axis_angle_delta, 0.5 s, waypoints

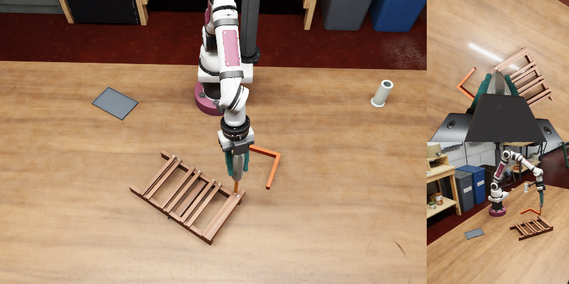R 413 77 206, 19 7 -98, 35 -94 0, 30. Camera 903 62 1084, -55 -5 -84, -6 100 -3

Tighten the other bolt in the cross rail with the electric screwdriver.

position: -0.1 0.0 -0.3; rotation: -0.67 -0.74 -0.04 0.5; gripper: 0.0
